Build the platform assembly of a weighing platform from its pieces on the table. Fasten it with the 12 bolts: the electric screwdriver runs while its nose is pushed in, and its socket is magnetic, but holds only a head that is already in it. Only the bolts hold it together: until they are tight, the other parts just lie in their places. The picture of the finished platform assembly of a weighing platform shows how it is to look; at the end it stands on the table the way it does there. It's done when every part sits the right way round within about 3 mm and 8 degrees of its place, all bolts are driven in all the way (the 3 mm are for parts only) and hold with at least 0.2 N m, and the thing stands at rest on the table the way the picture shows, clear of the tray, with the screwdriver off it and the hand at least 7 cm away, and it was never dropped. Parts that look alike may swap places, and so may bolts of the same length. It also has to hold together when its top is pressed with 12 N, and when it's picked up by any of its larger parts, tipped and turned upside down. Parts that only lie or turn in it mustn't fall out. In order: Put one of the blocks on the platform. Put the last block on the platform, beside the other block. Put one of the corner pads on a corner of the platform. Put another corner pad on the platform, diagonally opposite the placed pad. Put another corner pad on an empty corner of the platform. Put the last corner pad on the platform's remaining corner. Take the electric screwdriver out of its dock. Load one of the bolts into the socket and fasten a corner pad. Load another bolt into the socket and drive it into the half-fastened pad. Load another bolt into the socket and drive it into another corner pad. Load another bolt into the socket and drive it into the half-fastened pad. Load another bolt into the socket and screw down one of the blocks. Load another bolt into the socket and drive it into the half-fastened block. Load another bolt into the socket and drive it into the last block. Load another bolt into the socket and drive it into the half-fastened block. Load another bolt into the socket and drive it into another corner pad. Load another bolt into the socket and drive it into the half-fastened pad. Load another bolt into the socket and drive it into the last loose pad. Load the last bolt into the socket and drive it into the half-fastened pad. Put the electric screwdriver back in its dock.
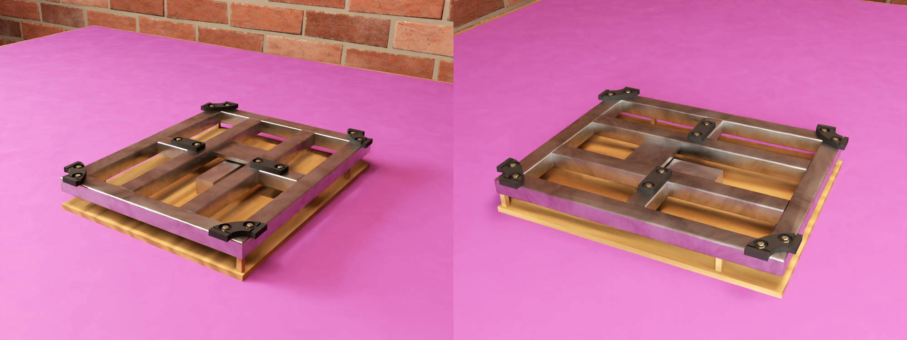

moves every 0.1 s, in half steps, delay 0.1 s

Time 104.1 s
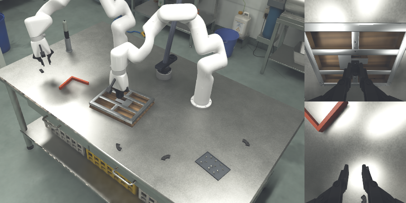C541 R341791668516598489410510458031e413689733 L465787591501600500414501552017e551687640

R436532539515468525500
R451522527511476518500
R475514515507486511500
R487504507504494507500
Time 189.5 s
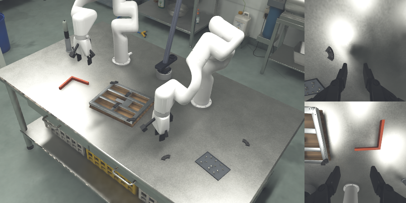C541 R410767641500600500413500549068e449674736 L522792517500600499455500589037e588675578

L537512426498496501500
L531512438e510518468
L522508457500498500500
L510504477
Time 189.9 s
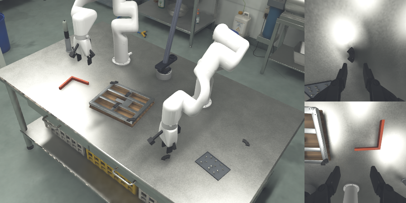C541 R410767641500600500413500549068e449674736 L530795502500600499453501588037e592680568

L506502490
L501500498
hold
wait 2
L500500500
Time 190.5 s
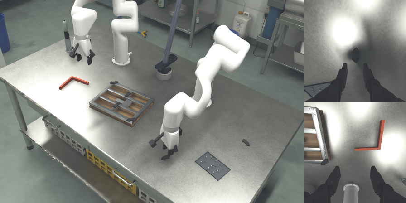C541 R410767641500600500413500549068e449674736 L531796500500600499453501588037e593681566

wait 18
L498504501
L496512499
L493526496
L490536494
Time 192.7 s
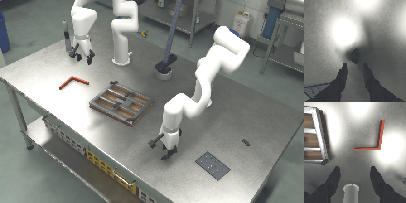C541 R410767641500600500413500549068e449674736 L530798500500600499452501588037e593682565

L491536496
L494530500
L498520501498498501500
L500516500
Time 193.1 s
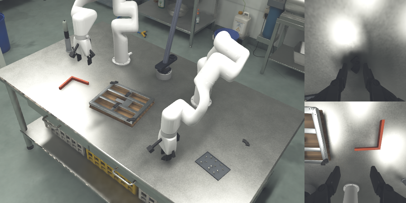C541 R410767641500600500413500549068e449674736 L529805499500600499452501588037e593686560

L502512499
L500510500
hold
hold
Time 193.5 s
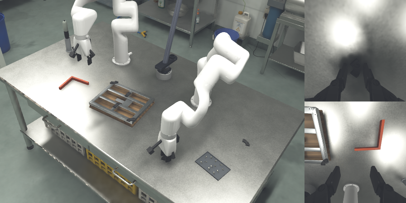C541 R410767641500600500413500549068e449674736 L528807499500600499452501588037e592687558

hold
L500500500500500500477
hold
hold
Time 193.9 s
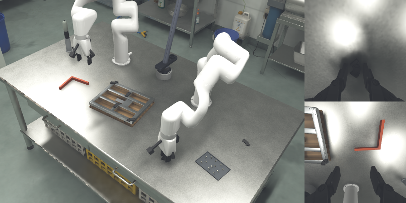C541 R410767641500600500413500549068e449674736 L528807499500600499452501588033e592687558

hold
hold
hold
hold
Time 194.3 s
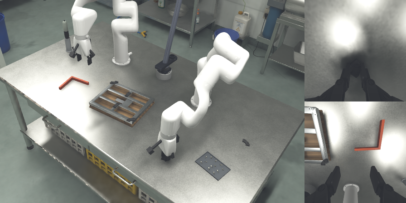C541 R410767641500600500413500549068e449674736 L528807499500600499452501588023e592687558

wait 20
L502500499
L502496499
L501492502
L498480507e494486516
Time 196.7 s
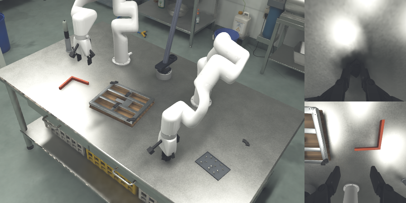C541 R410767641500600500413500549068e449674736 L529807499500600499452501588023e592687559

L497468513500496500500
R500502500 L494462533500488500500
L492464556502480499500
L486468574500476500500
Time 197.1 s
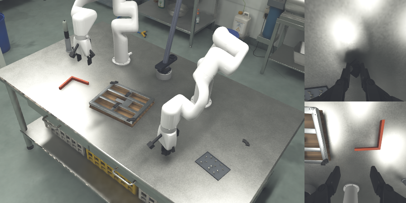C541 R410767641500600500413500549068e449674736 L528800505500600499447501584023e592683564

L486470582500472500500
L485474593502470499500e463458594
L484474591502468499500
L485480593502468499500
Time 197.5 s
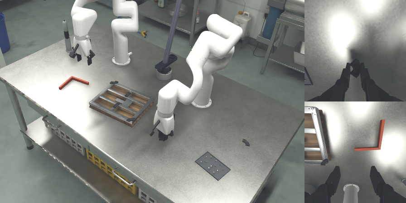C541 R410767641500600500413500549068e449674736 L524793523500600499430501571023e586673582

L485486595500468500500e411494660
L485486593500468500500
L482480591501468502500
L481482594501468502500
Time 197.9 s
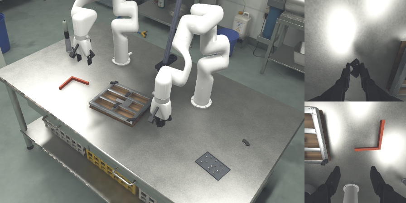C541 R410767641500600500413500549068e449674736 L521790543501600498414502552023e570671614

L481488594502468499500
L480490596502468499500e526532592
L483490593502468501500
L481492594502468501500
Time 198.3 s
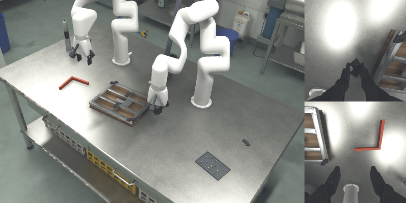C541 R410767641500600500413500549068e449674736 L517787563501600498404501529023e571678639

L483494593502468499500
L483496595502468499500e551538555
L483498595502468499500
L483500595502468499500
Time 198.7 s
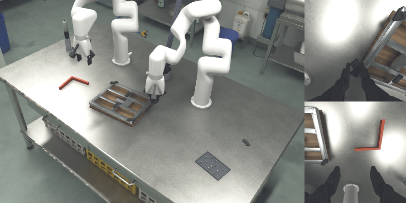C541 R410767641500600500413500549068e449674736 L513786584501600499400501505023e582688656

L482502596502470499500
L482502591502472499500
L485502576502474499500e536518511
L489502554502482499500
